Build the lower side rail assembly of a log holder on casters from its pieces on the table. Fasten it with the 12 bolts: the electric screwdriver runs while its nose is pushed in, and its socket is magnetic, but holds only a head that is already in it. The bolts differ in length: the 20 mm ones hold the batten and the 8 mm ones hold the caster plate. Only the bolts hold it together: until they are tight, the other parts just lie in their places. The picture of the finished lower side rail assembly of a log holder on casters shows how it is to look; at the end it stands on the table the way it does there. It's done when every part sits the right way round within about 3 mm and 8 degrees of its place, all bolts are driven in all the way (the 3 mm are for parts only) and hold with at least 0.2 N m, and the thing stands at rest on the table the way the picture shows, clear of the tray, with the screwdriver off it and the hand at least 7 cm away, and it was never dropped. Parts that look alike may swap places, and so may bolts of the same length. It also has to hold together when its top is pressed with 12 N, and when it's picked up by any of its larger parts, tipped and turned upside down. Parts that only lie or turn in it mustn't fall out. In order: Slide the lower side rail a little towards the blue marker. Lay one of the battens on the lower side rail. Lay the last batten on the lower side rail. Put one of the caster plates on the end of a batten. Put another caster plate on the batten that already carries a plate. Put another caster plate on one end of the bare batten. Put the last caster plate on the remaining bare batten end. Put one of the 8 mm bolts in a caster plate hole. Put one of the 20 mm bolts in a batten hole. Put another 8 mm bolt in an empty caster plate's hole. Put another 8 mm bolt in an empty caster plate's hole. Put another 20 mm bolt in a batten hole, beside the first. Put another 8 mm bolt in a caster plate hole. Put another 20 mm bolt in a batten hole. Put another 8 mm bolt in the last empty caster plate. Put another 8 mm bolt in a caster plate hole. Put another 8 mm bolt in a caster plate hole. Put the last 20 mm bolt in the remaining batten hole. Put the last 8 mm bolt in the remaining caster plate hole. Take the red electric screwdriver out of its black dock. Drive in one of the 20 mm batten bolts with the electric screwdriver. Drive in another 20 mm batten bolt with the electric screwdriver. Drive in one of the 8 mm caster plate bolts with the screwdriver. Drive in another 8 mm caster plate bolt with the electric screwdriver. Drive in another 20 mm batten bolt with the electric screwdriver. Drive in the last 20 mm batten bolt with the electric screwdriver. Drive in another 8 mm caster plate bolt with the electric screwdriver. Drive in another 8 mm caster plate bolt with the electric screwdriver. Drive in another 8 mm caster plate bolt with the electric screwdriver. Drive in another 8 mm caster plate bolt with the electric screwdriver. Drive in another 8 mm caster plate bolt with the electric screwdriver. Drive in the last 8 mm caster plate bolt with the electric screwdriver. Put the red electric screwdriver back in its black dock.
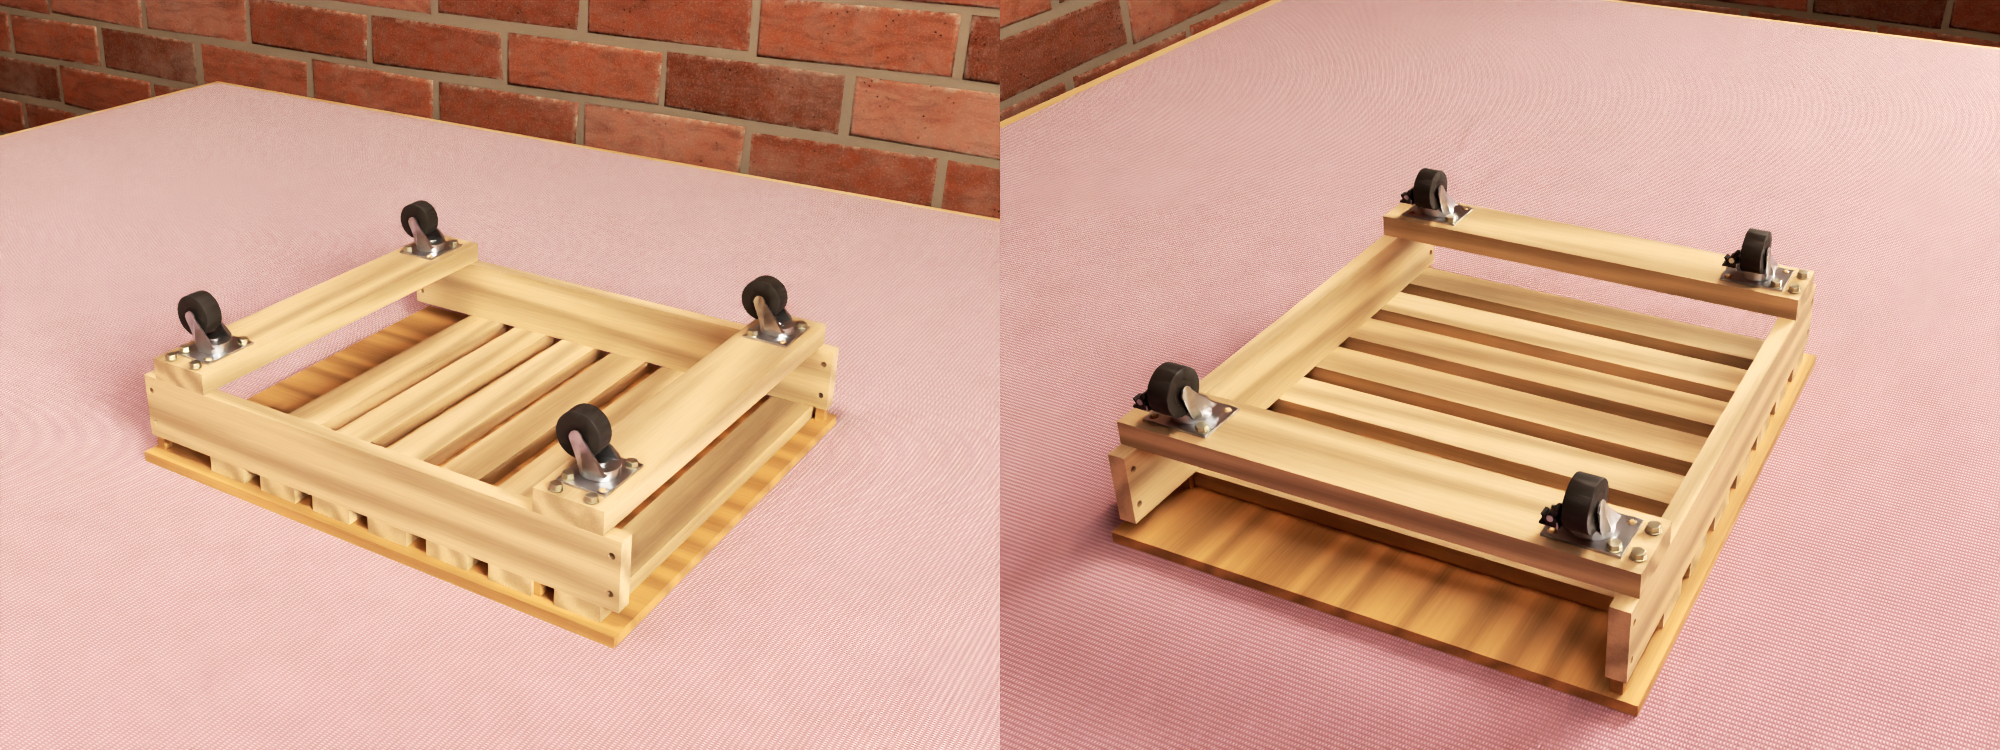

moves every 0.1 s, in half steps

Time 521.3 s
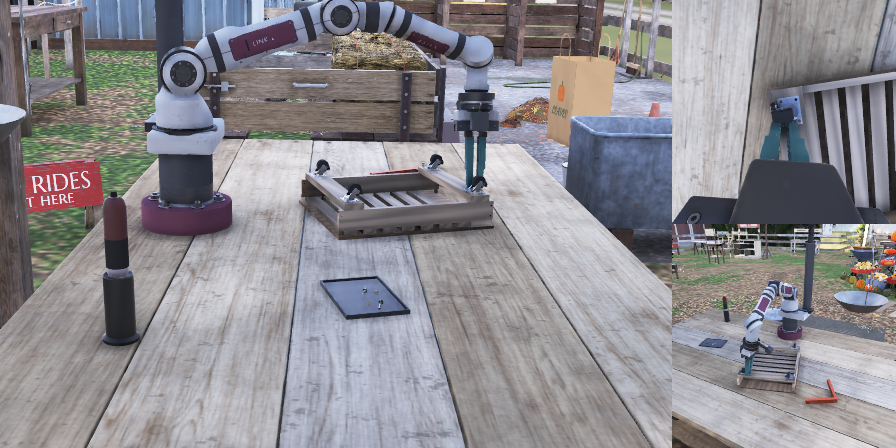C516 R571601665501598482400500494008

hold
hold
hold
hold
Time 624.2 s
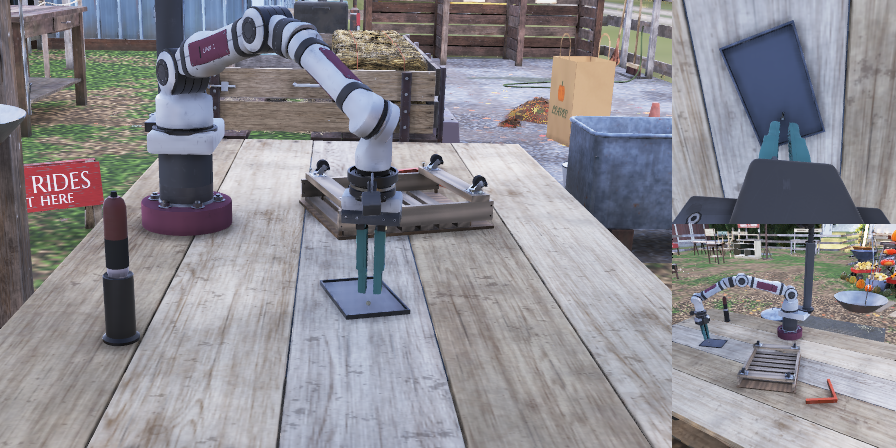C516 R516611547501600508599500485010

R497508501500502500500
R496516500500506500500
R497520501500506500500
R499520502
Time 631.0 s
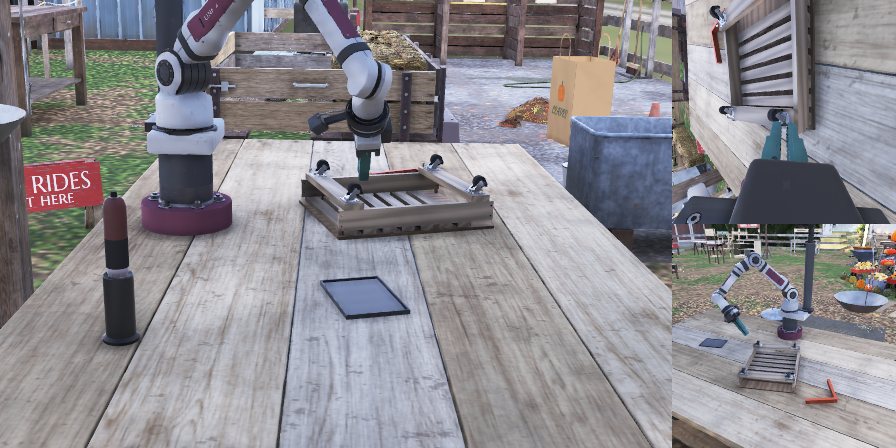C516 R515586629500572570504570428006

R477486607529546550500
R472490602527544553500
R470494597526542555500
R469498590525540554500
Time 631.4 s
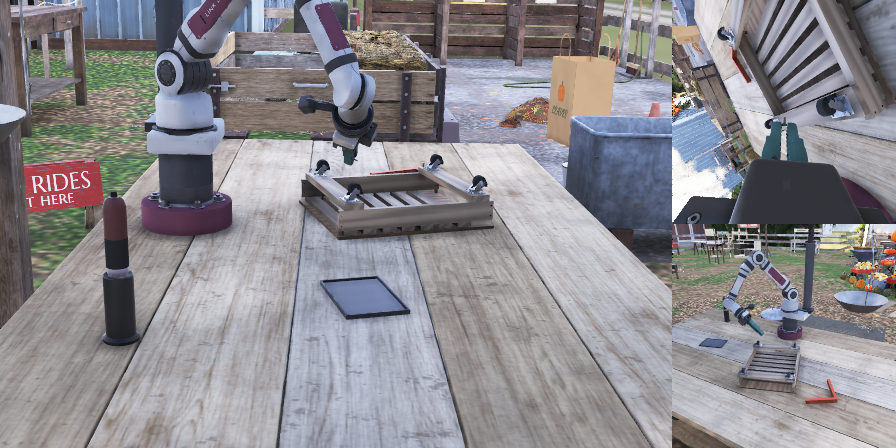C516 R509583651501558582456573448006

R470502583524538556500
R469506581522538560500
R467512580521536562500
R464516578519536561500
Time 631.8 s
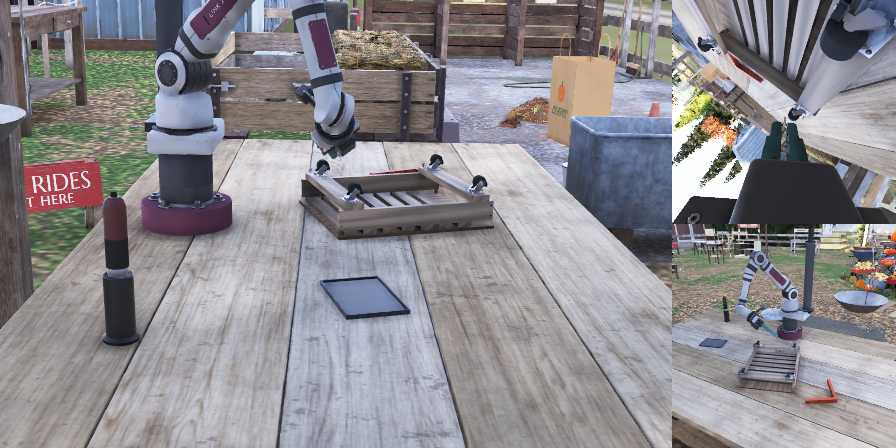C516 R503585668502545589418551476006

R462518573519534561500
R463518566517532560500
R467526557515526556500
R474532548511520546500
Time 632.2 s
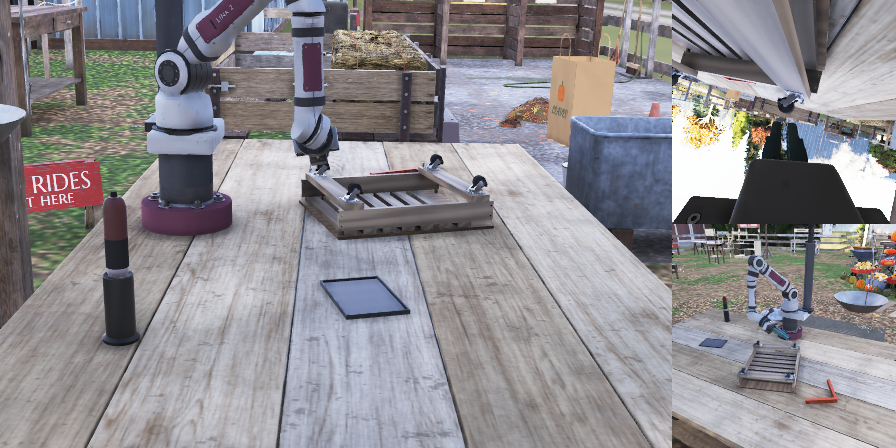C516 R495589682506536593401513501006

R486536529506512528500
R496532513
R500518504499502502500
hold
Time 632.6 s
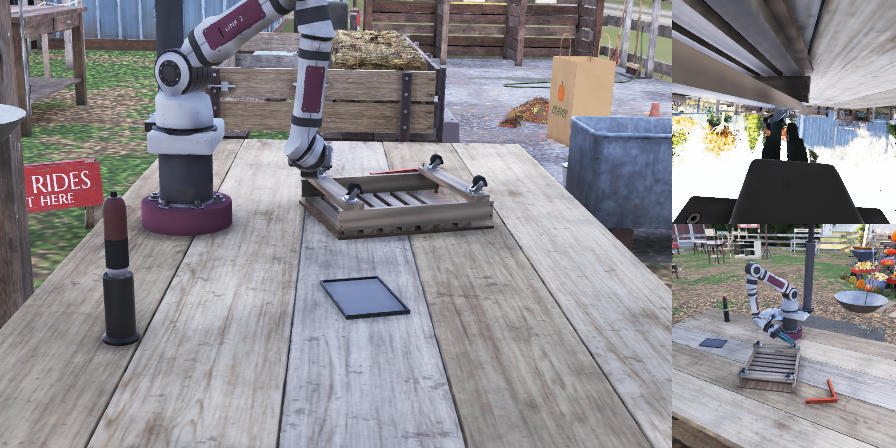C516 R494595686507534594400500507006

hold
hold
hold
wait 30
R500502500
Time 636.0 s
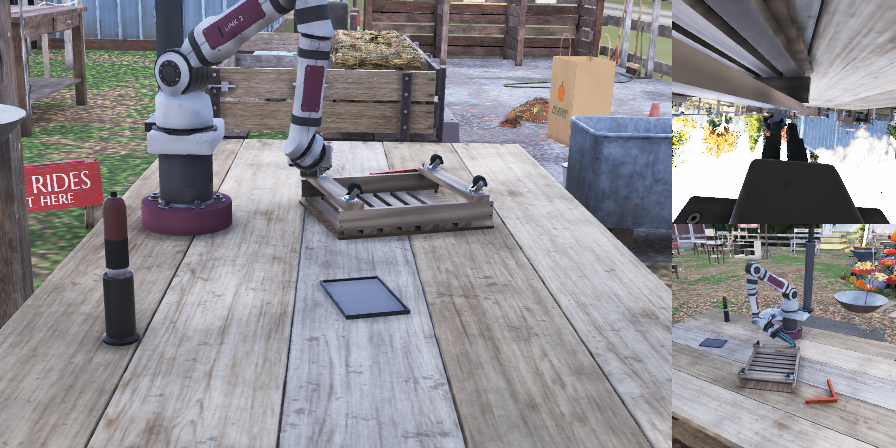C516 R494595686507534594400500507006

R498506499
R498508499502500501500
R500506500
R500504500
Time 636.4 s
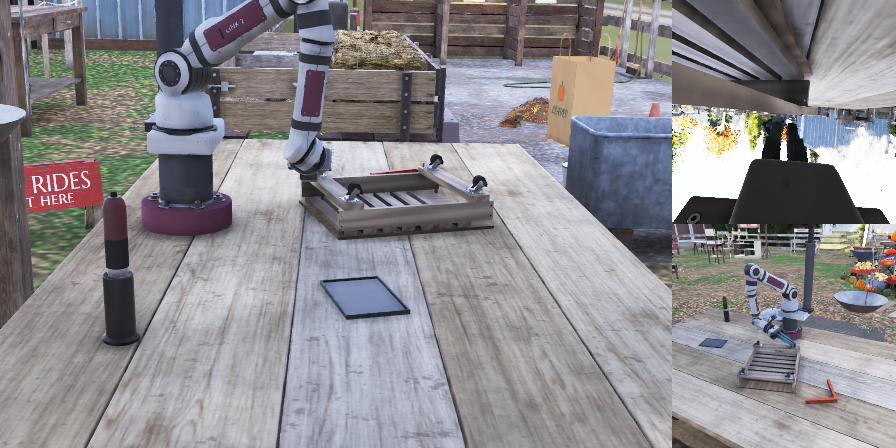C516 R494597686507533594400500507006

hold
R500502500
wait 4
R500502500
R502506501
